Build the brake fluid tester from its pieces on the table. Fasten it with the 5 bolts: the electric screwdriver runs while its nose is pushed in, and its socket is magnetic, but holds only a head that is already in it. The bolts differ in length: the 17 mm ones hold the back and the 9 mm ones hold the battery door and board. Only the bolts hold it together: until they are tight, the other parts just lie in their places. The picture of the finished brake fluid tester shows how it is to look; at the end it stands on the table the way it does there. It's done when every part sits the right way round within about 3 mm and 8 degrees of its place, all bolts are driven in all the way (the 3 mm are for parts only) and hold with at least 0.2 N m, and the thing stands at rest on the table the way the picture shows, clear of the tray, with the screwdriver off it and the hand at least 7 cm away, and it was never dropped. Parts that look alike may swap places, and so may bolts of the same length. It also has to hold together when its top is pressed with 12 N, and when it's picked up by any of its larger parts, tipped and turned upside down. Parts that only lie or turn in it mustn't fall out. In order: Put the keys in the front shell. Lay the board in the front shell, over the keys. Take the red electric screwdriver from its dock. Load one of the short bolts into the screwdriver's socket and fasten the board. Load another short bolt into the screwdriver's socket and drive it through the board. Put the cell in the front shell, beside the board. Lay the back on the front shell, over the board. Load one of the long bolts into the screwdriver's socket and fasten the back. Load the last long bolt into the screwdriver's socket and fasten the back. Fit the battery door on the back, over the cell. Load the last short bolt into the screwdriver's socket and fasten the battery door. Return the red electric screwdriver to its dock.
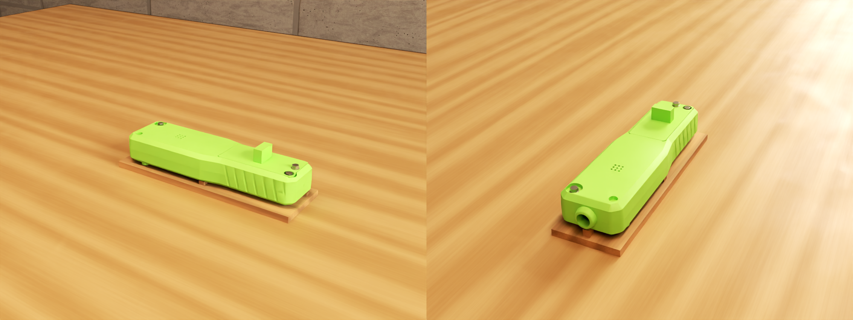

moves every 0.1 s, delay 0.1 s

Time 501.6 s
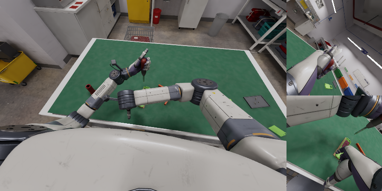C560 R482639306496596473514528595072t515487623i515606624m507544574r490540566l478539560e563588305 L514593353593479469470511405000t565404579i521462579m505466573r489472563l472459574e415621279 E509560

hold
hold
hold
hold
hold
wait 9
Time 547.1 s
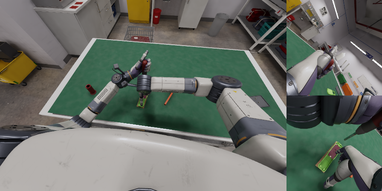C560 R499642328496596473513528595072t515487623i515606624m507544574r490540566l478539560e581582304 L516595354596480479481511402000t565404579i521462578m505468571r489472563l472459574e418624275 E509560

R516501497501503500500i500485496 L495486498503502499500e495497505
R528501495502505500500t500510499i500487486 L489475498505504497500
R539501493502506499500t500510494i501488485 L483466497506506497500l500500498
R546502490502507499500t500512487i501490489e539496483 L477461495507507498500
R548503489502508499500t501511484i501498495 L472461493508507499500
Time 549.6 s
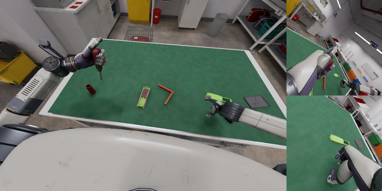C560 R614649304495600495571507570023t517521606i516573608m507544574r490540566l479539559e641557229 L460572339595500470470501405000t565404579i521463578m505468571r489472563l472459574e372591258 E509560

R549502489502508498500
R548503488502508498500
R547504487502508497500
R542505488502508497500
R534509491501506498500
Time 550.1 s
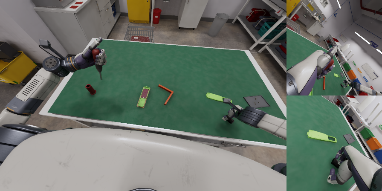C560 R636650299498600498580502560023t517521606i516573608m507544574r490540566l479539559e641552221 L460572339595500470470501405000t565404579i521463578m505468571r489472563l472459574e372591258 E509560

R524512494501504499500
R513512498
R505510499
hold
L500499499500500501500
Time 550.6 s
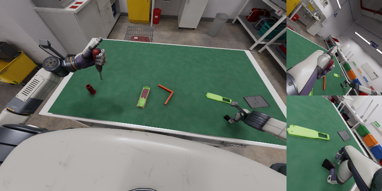C560 R647655296500600500583500555023t517521606i516573608m507544574r490540566l479539559e641553221 L460572339595500470470501405000t565404579i521463578m505468571r489472563l472459574e372591258 E509560

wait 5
R500500500
hold
hold
hold
hold
R500501500
R500503500
R500507500
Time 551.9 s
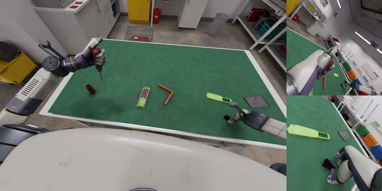C560 R647656296500600500583500555023t517521606i516573608m507544574r490540566l479539559e641553221 L460572339595500470470501405000t565404579i521463578m505468571r489472563l472459574e372591258 E509560

R500512500500501500500
R499516501
R499516501
R499512500
R499507500
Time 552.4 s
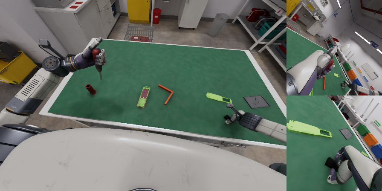C560 R647662296500600500584500555023t517521606i516573608m507544574r490540566l479539559e641556224 L460572339595500470470501405000t565404579i521463578m505468571r489472563l472459574e372591258 E509560

R500503500
R500501500
hold
Rt500502500i500497500
hold
Rt500506499i501495498m500500497r500501498l500500498
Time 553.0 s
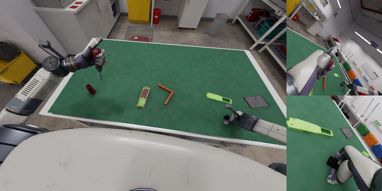C560 R647664297500600500584500555022t517521606i517572608m507544574r490540566l479539559e641557225 L460572339595500470470501405000t565404579i521463578m505468571r489472563l472459574e372591258 E509560

Rt500509498i501492497r500500497
Rt500506499i501495499m500500497r500500497l501500497
Rt501504499i501496499m500500497r500500497l501501497
Rt501505499i501495499m500500497r500500497
Rt501506498i501493498m500500497r500500497l500500498
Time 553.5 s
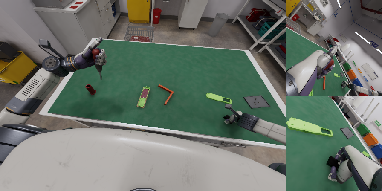C560 R647664297500600500584500555013t517528605i518567607m507544570r490540562l479539556e641557225 L460572339595500470470501405000t565404579i521463578m505468571r489472563l472459574e372591258 E509560

Rt501507498i501492498m500500497r500501497l500500498
Rt501508498m500500497l500501498
Ri501492497m500500497r500501497l500501498
Rm500500497l500501498
Rt501508497m500501498r500501498
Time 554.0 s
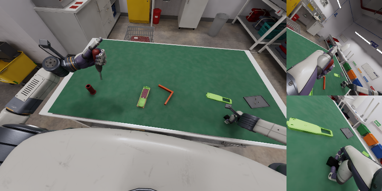C560 R647663297500600500584500555012t517528606i518567607m507544565r490541558l478541553e641557225 L460572339595500470470501405000t565404579i521463578m505468571r489472563l472459574e372591258 E509560

Rl500501499
Rr500501499
Rr500501499
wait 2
R500499500
R500496500
R501491500
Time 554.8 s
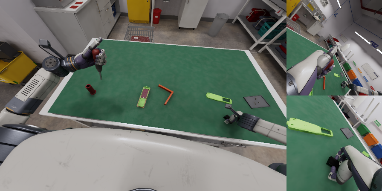C560 R647663296500600500584500555013t517528606i517567607m507545563r490543556l478542551e641557225 L460572339595500470470501405000t565404579i521463578m505468571r489472563l472459574e372591258 E509560

R501485500
R500479501
R499480501
R500485500
R500491499
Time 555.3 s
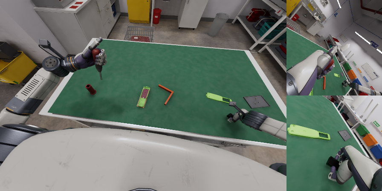C560 R647655297500600500584500555013t517528606i517567607m507545563r490543556l478542551e641553221 L460572339595500470470501405000t565404579i521463578m505468571r489472563l472459574e372591258 E509560

R501495500t500508497
hold
hold
hold
hold
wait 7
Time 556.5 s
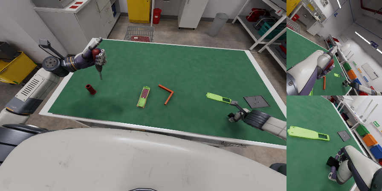C560 R647654297500600500584500555013t517528606i517567607m507545563r490543556l478542551e641552220 L460572339595500470470501405000t565404579i521463578m505468571r489472563l472459574e372591258 E509560

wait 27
Ri502491496
hold
hold
hold
hold
hold
R497498500500499500500
R492494501500497500500
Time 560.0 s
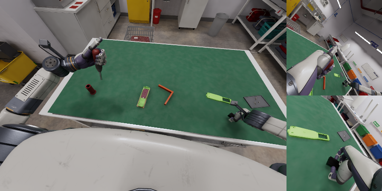C560 R647654297500600500584500555013t517528606i518566607m507545563r490543556l478542551e641552220 L460572339595500470470501405000t565404579i521463578m505468571r489472563l472459574e372591258 E509560

R483488503500492500500
R473481506500488500500
R464476508500485500500
R460475508500483501500
R459475508500482501500
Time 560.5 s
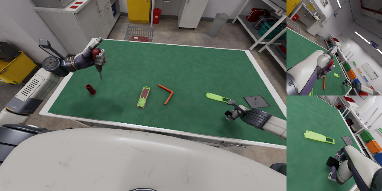C560 R634646300500600500572500569013t517528606i518566607m507545563r490543556l478542551e641550218 L460572339595500470470501405000t565404579i521463578m505468571r489472563l472459574e372591258 E509560

R460475508500482501500
R461475508500482500500
R460474509500482501500
R459475509500482501500
R460477509500482501500
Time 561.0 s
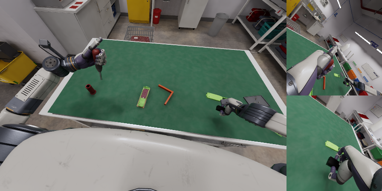C560 R613633304499600500546501589013t517528606i518566607m507545563r490543556l478542551e641549217 L460572339595500470470501405000t565404579i521463578m505468571r489472563l472459574e372591258 E509560

R460482508500482501500
R460487508500482501500
R458493509501481501500
R456497510501481501500
R456500509500481501500
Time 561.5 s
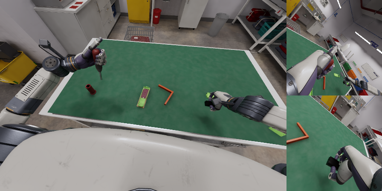C560 R592626309499600500514500599013t517528606i518566607m507545563r490543556l478542551e641554225 L460572339595500470470501405000t565404579i521463578m505468571r489472563l472459574e372591258 E509560

R456500509500481501500
R456500510500481500500e498515533
R455499510500481500500
R456499509500481501500
R455501508500481501500
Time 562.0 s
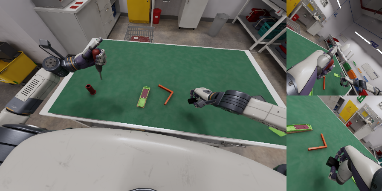C560 R569626314499600499480501598013t517528606i518566607m507545563r490543556l478542551e640563242 L460572339595500470470501405000t565404579i521463578m505468571r489472563l472459574e372591258 E509560

R455500508500481501500
R456499508500481501500e487511539
R458500509500481501500
R458504508500481500500
R457509508500481500500
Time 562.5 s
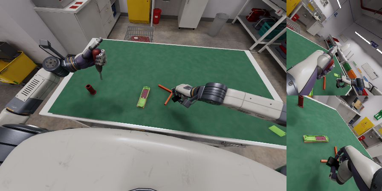C560 R546627318498600498448501586013t517528606i518566607m507545563r490543556l478542551e632569262 L460572339595500470470501405000t565404579i521463578m505468571r489472563l472459574e372591258 E509560

R457514508500481501500
R457518509500481501500i501492496 Lm500499495
R458520509500482501500e472511536
R458521510500482500500
R457520510500481500500t501508497
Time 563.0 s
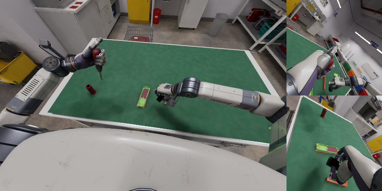C560 R523635323499600496423501563013t517528606i518566607m507545563r490543556l478542551e618576281 L460572339595500470470501405000t565404579i521463578m505468571r489472563l472459574e372591258 E509560

R457520509500481501500
R458520509500482501500
R462521507500483501500
R469520507500486500500
R479521505500490500500
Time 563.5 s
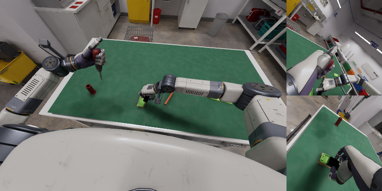C560 R502646327500600496406501535013t517528606i518566607m507545563r490543556l478542551e600581295 L460572339595500470470501405000t565404579i521463578m505468571r489472563l472459574e372591258 E509560

R488520502500495501500
R496517500
R499511499
R500506500
R500502500
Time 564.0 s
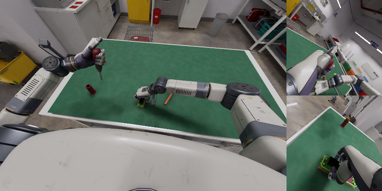C560 R498655328499600495404501529013t517528606i518566607m507545563r490543556l478542551e595584296 L460572339595500470470501405000t565404579i521463578m505468571r489472563l472459574e372591258 E509560

hold
hold
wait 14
Rt500508497
hold
hold
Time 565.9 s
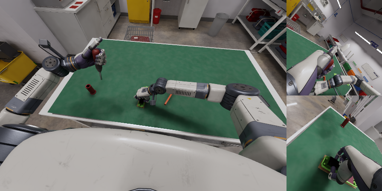C560 R498656328499600495404501529013t517528606i518566607m507545563r490543556l478542551e595585296 L460572339595500470470501405000t565404579i521463578m505468571r489472563l472459574e372591258 E509560

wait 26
Rt501508497
hold
hold
hold
hold
hold
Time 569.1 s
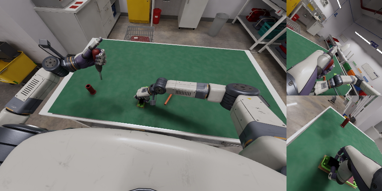C560 R498656328499600495404501529013t517528607i518566607m507545563r490543556l478542551e595585296 L460572339595500470470501405000t565404579i521463578m505468571r489472563l472459574e372591258 E509560

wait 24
R500500500
R500501500t500508497
R500502501
R500503501499500501500
R501504501e499499501
R500504501499500501500
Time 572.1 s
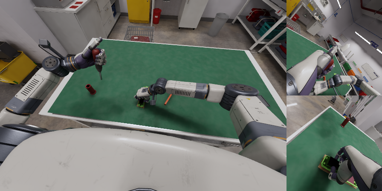C560 R498657329499600494404500529013t517528607i518566607m507545563r490543556l478542551e595585296 L460572339595500470470501405000t565404579i521463578m505468571r489472563l472459574e372591258 E509560

R500504501
R500504500
R500504499
R500503499
R500502498
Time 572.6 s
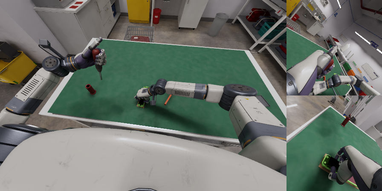C560 R498659329498600494404500529013t517528607i518566607m507545563r490543556l478542551e594586296 L460572339595500470470501405000t565404579i521463578m505468571r489472563l472459574e372591258 E509560

hold
hold
hold
Rt501508497
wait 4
Rt501505498i501494498
R500500499t500501500i500499500
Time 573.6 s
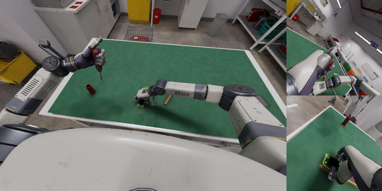C560 R498660328498600494404500529013t517528606i518566607m507545563r490543556l478542551e594586296 L460572339595500470470501405000t565404579i521463578m505468571r489472563l472459574e372591258 E509560

Rt500498500i500502500
hold
Rt500499500
Rt500498500i500502500
Rt499495501i499504500m500499502r500499502l500499501
Rt499495500m500499506r500499504l501498503
Rr500498507l501497504
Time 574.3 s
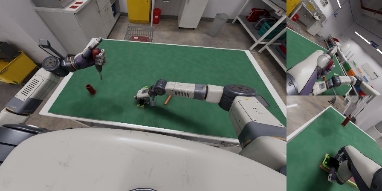C560 R498660328498600494404500529020t516522607i517572607m507544566r490542558l478541552e594586296 L460572339595500470470501405000t565404579i521463578m505468571r489472563l472459574e372591258 E509560

Rt500497500m500500506l501499505
Rt500499500m500500505r500500504
R500498500t500501500m500500504r500500502l500500502
R500496500t500501500r500500502l500500502
R500491501r500500502
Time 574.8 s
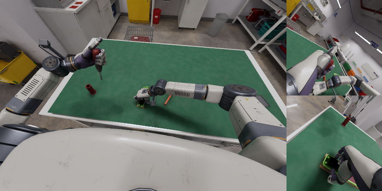C560 R498659328498600494404500529022t516521607i517572607m507544573r490540564l479539558e595586296 L460572339595500470470501405000t565404579i521463578m505468571r489472563l472459574e372591258 E509560

R499486501m500500501l500500502
R499480501
R499478501
R500482500
R500488499
